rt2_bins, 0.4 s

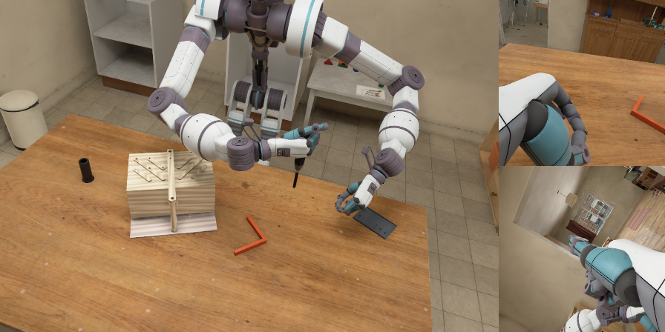R 551 340 454, -91 40 11, 41 91 5, 0, tips 85 117 99, 32 51 85, 7 49 79. L 518 482 117, 12 -65 -75, -99 -17 -1, 0, tips 24 -50 133, 28 -66 135, 9 -55 83. Base. Camera 1587 381 1150, -74 -17 -65, -29 95 8

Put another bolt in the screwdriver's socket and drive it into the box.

0 128 128 128 128 128 128 255 128 128 128 128 128 128 128 128 128 149 96 147 73 117 129 255 128 128 128 128 128 128 128 128 128 128 128 128
